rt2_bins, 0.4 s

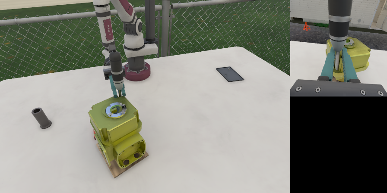R 422 -128 206, 99 4 -15, 4 -100 0, 17. Camera 866 -125 561, -74 15 -65, 22 97 -4

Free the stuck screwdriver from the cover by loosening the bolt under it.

0 128 128 128 128 128 127 255
